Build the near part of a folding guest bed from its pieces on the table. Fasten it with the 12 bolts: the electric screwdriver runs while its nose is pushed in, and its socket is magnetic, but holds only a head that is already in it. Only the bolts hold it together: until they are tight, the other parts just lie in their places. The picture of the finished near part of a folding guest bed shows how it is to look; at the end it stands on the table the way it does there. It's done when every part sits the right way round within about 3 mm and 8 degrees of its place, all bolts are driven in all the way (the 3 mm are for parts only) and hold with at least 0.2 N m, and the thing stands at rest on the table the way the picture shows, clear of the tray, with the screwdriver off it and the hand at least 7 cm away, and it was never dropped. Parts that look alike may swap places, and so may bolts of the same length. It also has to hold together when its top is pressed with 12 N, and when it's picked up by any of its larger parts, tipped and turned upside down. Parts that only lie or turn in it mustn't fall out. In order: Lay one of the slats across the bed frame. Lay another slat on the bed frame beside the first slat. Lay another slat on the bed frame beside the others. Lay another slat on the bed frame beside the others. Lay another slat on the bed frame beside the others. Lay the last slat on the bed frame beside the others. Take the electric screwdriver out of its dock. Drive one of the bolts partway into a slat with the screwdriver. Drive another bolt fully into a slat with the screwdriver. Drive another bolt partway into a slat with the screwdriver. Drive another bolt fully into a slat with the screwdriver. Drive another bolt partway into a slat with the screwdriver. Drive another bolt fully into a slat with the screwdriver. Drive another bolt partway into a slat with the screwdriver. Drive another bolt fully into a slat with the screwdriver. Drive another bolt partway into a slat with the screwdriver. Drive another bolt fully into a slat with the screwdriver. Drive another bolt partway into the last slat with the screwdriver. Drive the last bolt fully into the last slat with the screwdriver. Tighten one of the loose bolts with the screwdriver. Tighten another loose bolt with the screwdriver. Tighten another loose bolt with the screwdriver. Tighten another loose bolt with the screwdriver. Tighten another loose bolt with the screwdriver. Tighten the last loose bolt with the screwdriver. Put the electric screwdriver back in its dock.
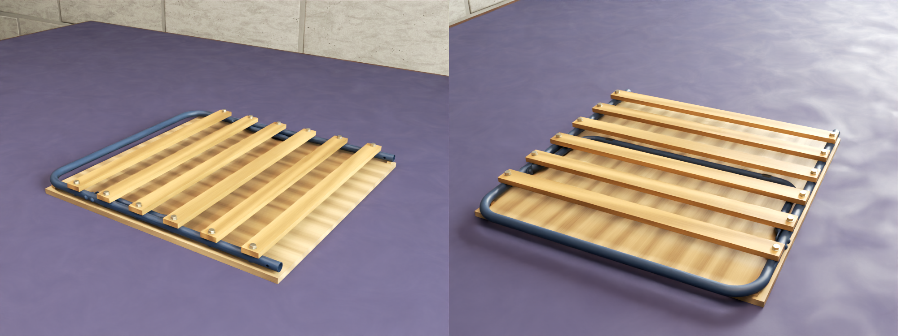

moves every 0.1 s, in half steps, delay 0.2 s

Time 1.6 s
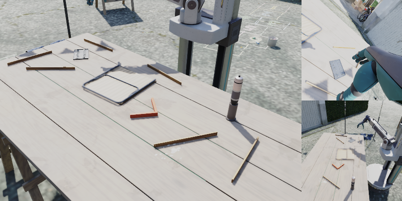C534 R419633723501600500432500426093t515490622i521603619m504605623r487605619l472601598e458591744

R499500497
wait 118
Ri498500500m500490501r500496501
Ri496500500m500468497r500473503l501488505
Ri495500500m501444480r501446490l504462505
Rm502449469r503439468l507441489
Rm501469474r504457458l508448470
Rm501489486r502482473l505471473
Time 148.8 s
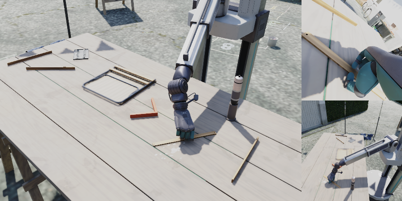C534 R542713493496600494528496404000t518533603i518562604m506532576r492529570l484530560e541657543

Rm500501498r500500497
Rt500505498r500500497
Rt500504498r500501498
Rm500500501l500500501
Rl500500502
hold
Rl501500501
Rr500500498l501500500
Rm500500499
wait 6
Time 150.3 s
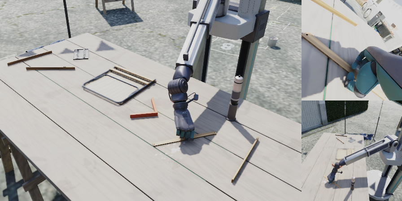C534 R542713493496600494528496404000t518534604i519561604m507533572r492529565l483531558e541657543

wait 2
R498498499501500496500
R498492499502500494500
R498484499503500492500t500505498i501496498
R496476501501500490500i501495498
R496468501501500492500
R497460501501500496500
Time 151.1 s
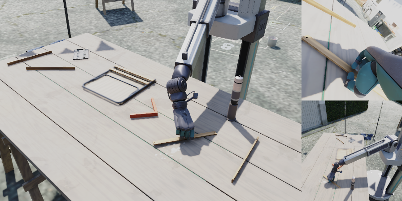C534 R542711492500600496528496404000t518535604i519561604m507533572r492529565l483531558e539655543

R499458502
R497462501
R497476501
Ri501495497
hold
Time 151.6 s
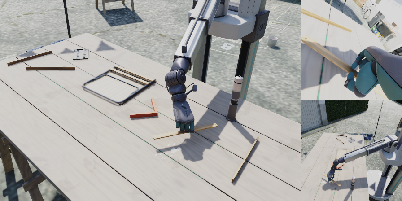C534 R542702493503600496528496404000t517535604i519561604m507533572r492529565l483531558e538647543

hold
hold
hold
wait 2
Rt501504498
hold
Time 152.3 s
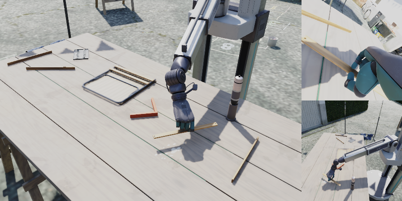C534 R542701493503600496528496404000t517535604i519561604m507533572r492529565l483531558e538646543

hold
hold
R494498506
R485496518500502500500
R470494538502504501500
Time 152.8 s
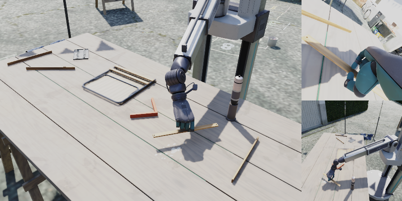C534 R542701493503600496528496404000t518535604i519561604m507533572r492529565l483531558e538646543

R454492558504504499500
R444490571506504500500
R439488578506506500500
R436488582506506502500
R436488582506506502500
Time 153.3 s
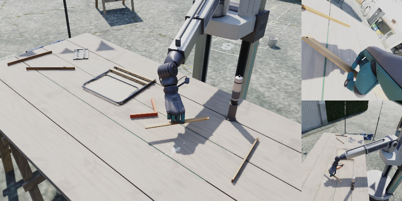C534 R532699506503600499525498403000t518535604i519561604m507533572r492529565l483531558e532644553

R438490582506506500500
R437490584506506500500
R437490584506504500500
R435488583508504503500
R436488582508506501500
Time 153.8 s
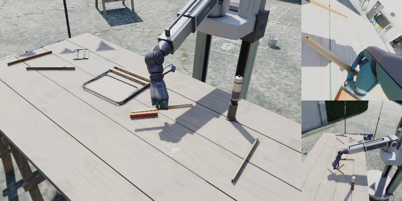C534 R516696528502600503519502402000t518535604i519561604m507533572r492529565l483531558e520640572

R436488582506506500500
R440490575506506502500
R451492561506504502500t500504498
R463492546
R474494531504502501500
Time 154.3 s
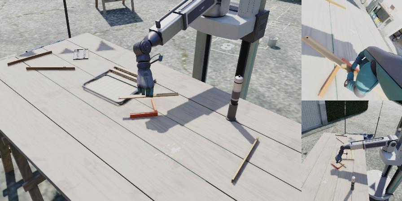C534 R501694549501600508514507401000t518535604i519561604m507533572r492529565l483531558e509636589

R482498521
R489500513
R493500508
hold
hold
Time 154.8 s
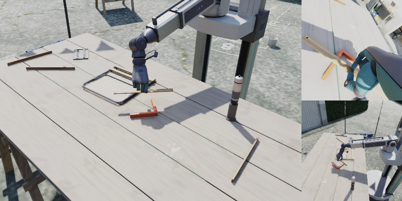C534 R495693555501600509513509401000t518535604i519561604m507533572r492529565l483531558e505635595

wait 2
R498500499
B500502500
B500509500
B500520500
B499531500
B499541500
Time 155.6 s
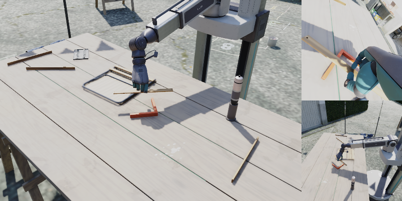C534 R496693555501600509513509401000t518535604i519561604m507533572r492529565l483531558e505635594

B499549500
B499556500
B499560499
B499563499
B499563500
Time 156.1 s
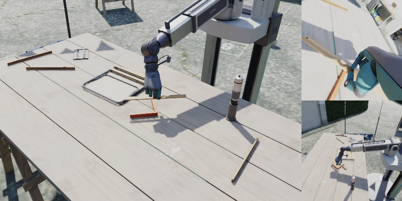C534 R513693540501600509513509401000t518535604i519561604m507533572r492529565l483531558e522635580

B499561500
B499557500
B499551500
B499543500
B500533499
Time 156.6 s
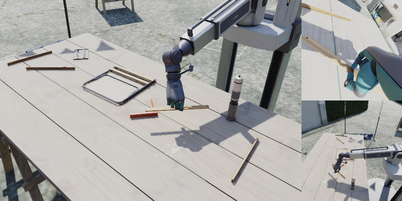C534 R536693519501600510513509401000t518535604i519561604m507533572r492529565l483531558e545635559

B500522499
B500511500
hold
hold
hold
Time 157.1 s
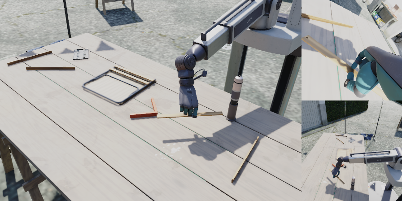C534 R547693508501600510513509401000t518535604i519561604m507533572r492529565l483531558e556635549

hold
hold
hold
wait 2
Rt499504498
hold
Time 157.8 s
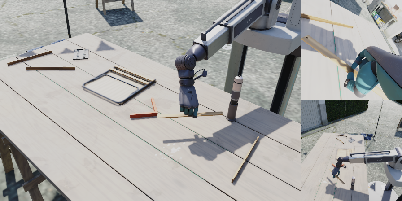C534 R547693508501600510513509401000t518535604i519561604m507533572r492529565l483531558e557635548

hold
hold
hold
R497500501
R490498511500502500500
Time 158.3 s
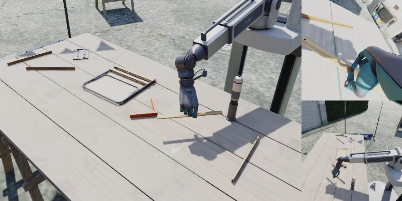C534 R547693509501600510513509401000t517535604i519561604m507533572r492529565l483531558e557635548

R479496524500506500500
R463492545500510500500
R451492561500514500500
R440492575500516500500
R435494579500516500500
